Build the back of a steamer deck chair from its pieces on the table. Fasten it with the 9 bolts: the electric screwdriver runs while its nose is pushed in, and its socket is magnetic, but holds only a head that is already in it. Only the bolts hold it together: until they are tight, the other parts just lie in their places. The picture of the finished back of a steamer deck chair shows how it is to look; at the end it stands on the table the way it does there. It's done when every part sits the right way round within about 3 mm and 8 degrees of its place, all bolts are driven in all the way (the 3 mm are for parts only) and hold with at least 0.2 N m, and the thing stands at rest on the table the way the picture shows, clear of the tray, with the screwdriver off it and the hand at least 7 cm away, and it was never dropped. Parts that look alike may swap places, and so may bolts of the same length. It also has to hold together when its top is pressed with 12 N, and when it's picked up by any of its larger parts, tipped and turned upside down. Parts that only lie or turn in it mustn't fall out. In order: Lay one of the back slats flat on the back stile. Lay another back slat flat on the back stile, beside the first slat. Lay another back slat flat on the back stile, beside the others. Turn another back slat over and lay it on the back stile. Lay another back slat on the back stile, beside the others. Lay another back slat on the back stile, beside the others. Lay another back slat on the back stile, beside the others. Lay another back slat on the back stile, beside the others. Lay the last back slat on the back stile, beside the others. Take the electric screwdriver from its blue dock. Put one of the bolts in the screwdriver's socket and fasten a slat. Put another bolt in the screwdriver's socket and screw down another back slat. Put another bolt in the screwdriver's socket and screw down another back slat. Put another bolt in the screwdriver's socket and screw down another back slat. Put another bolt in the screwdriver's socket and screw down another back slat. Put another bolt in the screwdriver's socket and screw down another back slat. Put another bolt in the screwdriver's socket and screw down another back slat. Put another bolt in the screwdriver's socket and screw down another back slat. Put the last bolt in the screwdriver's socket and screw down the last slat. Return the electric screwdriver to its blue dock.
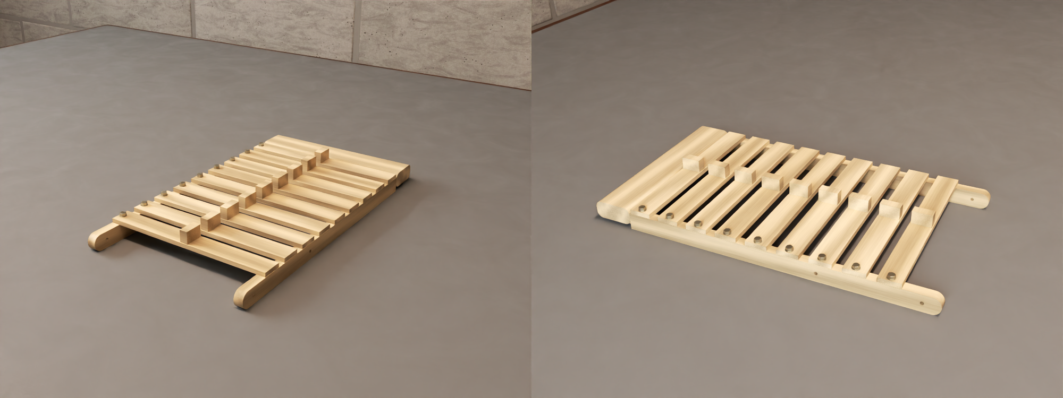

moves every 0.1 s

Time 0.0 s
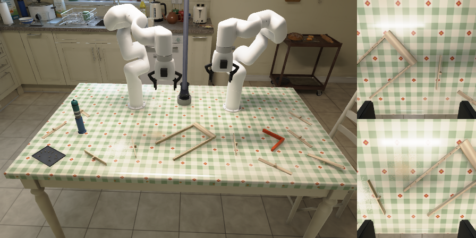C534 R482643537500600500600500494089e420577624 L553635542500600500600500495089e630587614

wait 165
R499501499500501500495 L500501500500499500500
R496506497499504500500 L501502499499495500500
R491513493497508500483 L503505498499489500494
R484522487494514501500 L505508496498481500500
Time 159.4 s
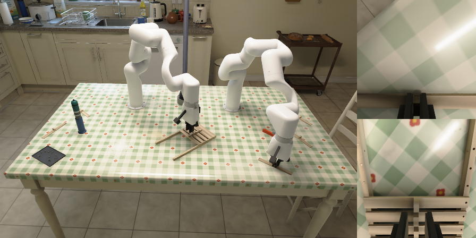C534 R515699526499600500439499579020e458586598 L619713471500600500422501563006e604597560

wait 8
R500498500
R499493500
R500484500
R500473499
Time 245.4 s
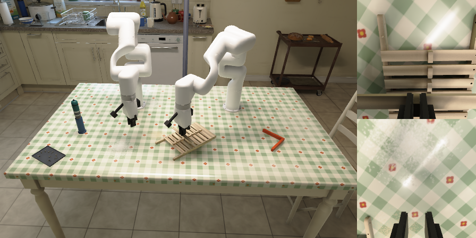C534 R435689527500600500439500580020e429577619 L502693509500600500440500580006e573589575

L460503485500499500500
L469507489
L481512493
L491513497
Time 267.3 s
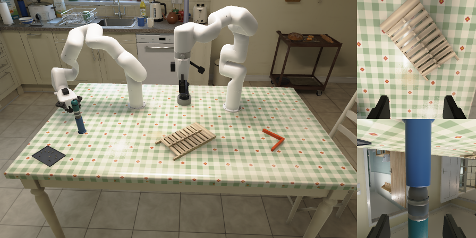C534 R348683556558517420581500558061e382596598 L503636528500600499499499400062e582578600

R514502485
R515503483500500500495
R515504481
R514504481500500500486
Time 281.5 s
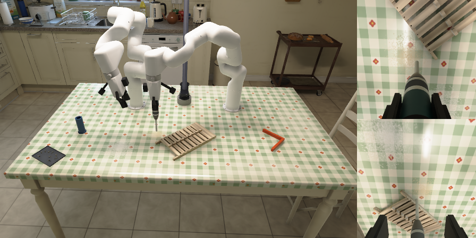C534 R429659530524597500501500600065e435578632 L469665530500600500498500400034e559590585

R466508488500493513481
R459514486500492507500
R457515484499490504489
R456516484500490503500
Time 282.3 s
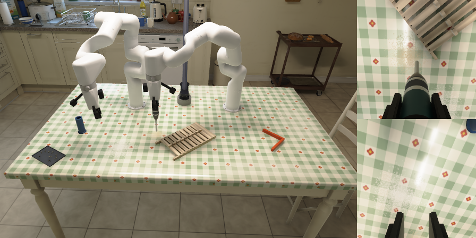C534 R393670517508600503473499596025e425577610 L469665530500600500498500400034e559590585

R456515483499491502493
R455516484499491502500
R457516484499490502496
R456516485499490502500
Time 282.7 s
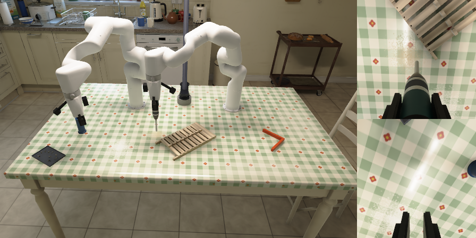C534 R374677510505600503460499592014e417581598 L469665530500600500498500400034e559590585

R456515485498491502500
R457515484498491502500
R456516483499490502500
R457517482499490502500
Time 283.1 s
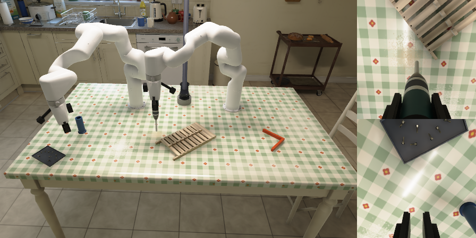C534 R355684504503600503447499585014e408587587 L469665530500600500498500400034e559590585

R458515482498490502503
R459514484498491502500
R463514486499492502500
R473510489499494501500
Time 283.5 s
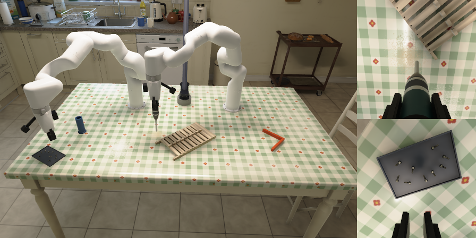C534 R337690498500600502436499577018e398597578 L469665530500600500498500400034e559590585

R482506492499496501494
R490503496499498501500
R497501498
hold
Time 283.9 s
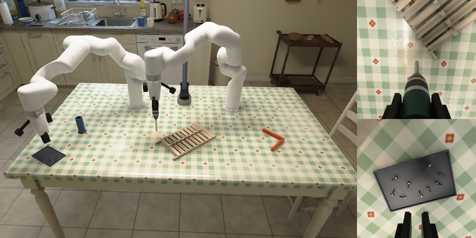C534 R332692495499600501433499574012e395601576 L469665530500600500498500400034e559590585

hold
hold
hold
hold
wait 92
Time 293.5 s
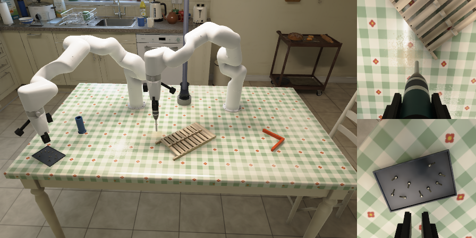C534 R332692496499600501433499574012e396600576 L469665530500600500498500400034e559590585

R499502501501497499500 L500497500
R498504503502493498500 L500495500
R495509507504485496500 L500490500
R493513509506477494504 L500487500
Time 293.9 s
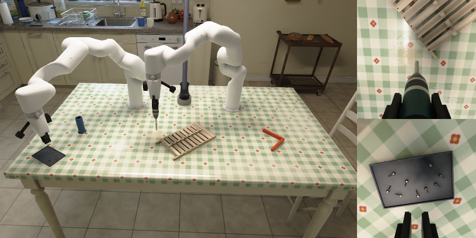C534 R331694497503600505422499562012e393602575 L469662530500600500498500400034e559589586

R492519512509475494500 L500483500
R493523512511474494500 L500482500
R494523508512479494497 L500481500
R495522505512487495500 L501481500500501500500
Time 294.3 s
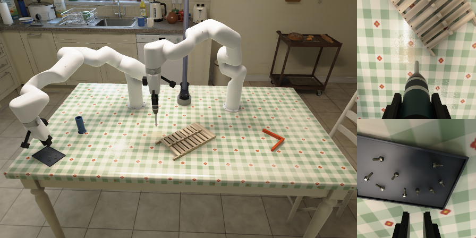C534 R328704502508597522406500533016e387614570 L469655530500600500498500400034e560589586

R498518502510494497500 L503484500500505500500
R499512500507497498500 L505487498500510500500
R498506501504499499500 L508492497500518500500
L510495495500525500500
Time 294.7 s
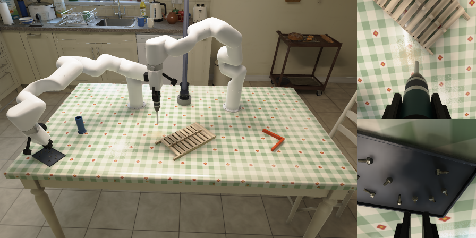C534 R327708502510595531404500529013e385626565 L472651529500600500478500402034e561588586

L512497495500530500500
L515500494500532500500
L515499494500533500500
L514499494500532500500
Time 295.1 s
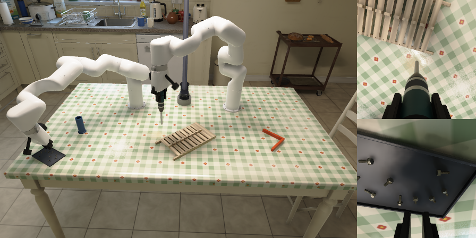C534 R327708502510595531404500529013e385626565 L477650527500600500436500423034e565586587

L514499495500533500500
L515499493500533500500
L515499494500533500500
L514498493500533500500
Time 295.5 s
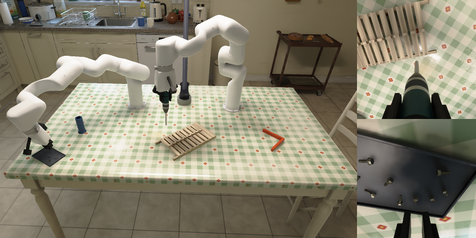C534 R327708502510595531404500529013e385626565 L484650524500600500407500463034e569584587

L514501494500532500500
L512502496500529500500
L510506497500524500500
L507510498500516499500
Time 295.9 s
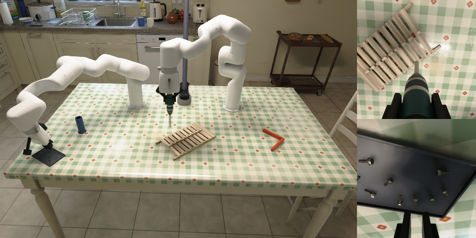C534 R327708502510595531404500529013e385626565 L488653522501600500400501501034e572583588

L504510498500509500500
L501508500
L501505500500501500500
hold
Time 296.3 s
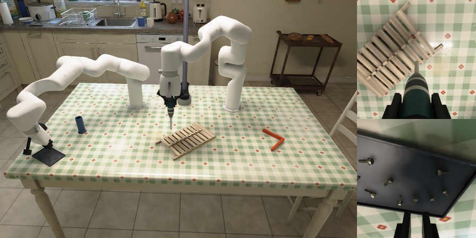C534 R327708502510595531404500529013e385626565 L489656522501600500400501507034e572583588

hold
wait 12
R501501500500500500497
R501503500
R501505500
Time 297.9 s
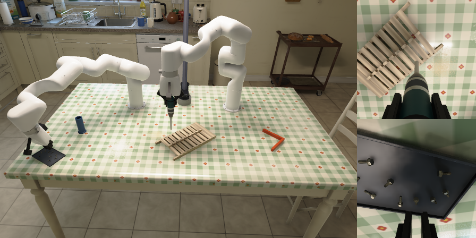C534 R327709502510595531404500529010e385626565 L489656522501600500400501507034e572583588

R500505500
R500506500
R500505500
R501505500
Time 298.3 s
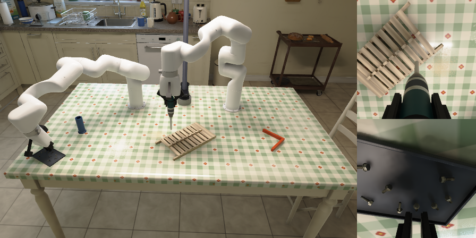C534 R328711502510594531404500529010e385627564 L489656522501600500400501507034e572583588

R501504500
R500503500
R500503500
hold
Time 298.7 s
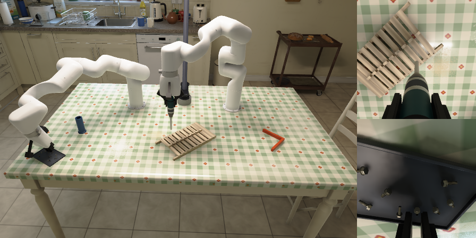C534 R328713502510595531404500529010e385627564 L489656522501600500400501507034e572583588

R500502500
hold
R500501500
R500502501
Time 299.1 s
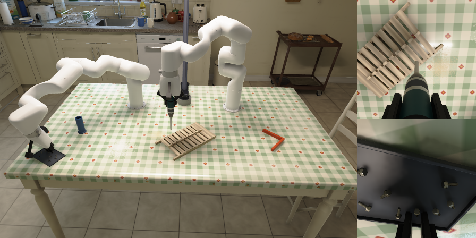C534 R328713502510595531404500529010e385627564 L489656522501600500400501507034e572583588

hold
R500500500
hold
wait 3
R500500500500500500495
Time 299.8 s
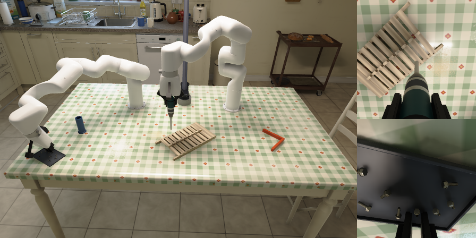C534 R328713502510595531404500529010e385627564 L489656522501600500400501507034e572583588

R500500500500500500495
R500500500500500500495
hold
hold
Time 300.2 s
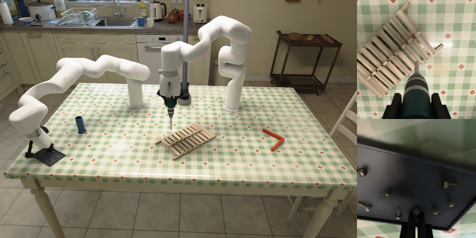C534 R328713502510595531404500529002e385627564 L489656522501600500400501507034e572583588

hold
hold
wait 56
R500499500
R500495499498500501500
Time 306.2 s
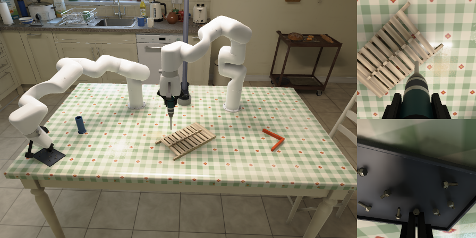C534 R328713502510595531404500529002e385627564 L489656522501600500400501507034e572583588

R500489499496499501500
R503481498493497502500
R510480500491493502500
R522480499491486502500
